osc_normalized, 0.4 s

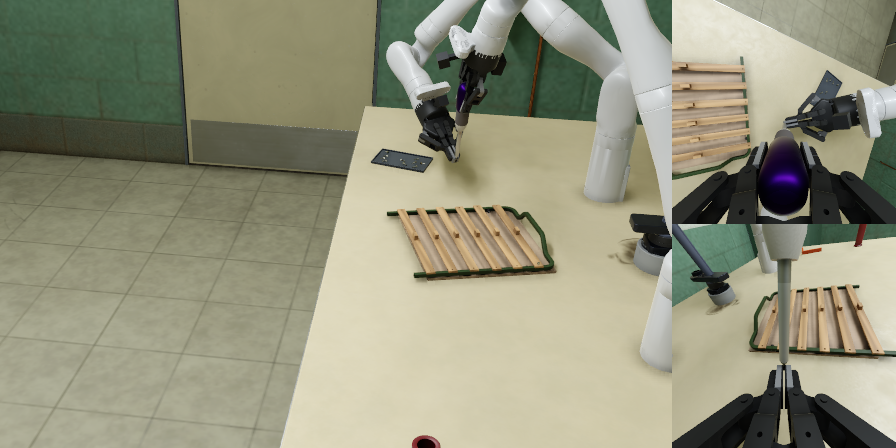R 450 -270 112, -44 73 -52, 89 42 -16, 2. L 438 -178 285, 19 -32 -93, 23 -91 35, 36. Camera 543 1535 884, 9 -87 -48, -99 -12 3

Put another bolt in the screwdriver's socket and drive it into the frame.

[0.000, 0.000, 0.000, 0.000, 0.000, 0.000, 1.00, -0.007, 0.006, -0.009, -0.004, -0.057, -0.110, 1.00]
